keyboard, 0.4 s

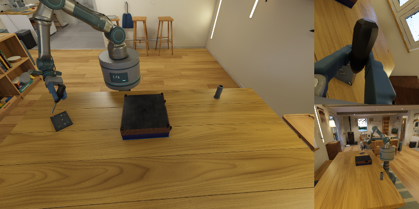R -579 546 658, 47 47 -74, -53 -53 -67, 31. Base. Camera 1467, 1 67 75, 100 -2 0

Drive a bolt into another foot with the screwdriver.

> d31 f33 w9 q4 j16 x31
